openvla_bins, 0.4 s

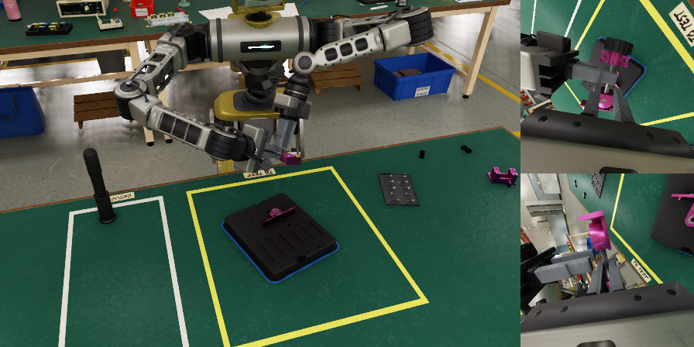R 33 -58 1186, 58 3 81, -27 95 15, 8. L 58 -80 1169, -26 95 16, 58 2 81, 23. Base. Camera 841, 0 -80 -60

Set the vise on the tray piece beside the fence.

128 128 128 128 128 128 0 124 144 131 128 128 128 53 128 128 128
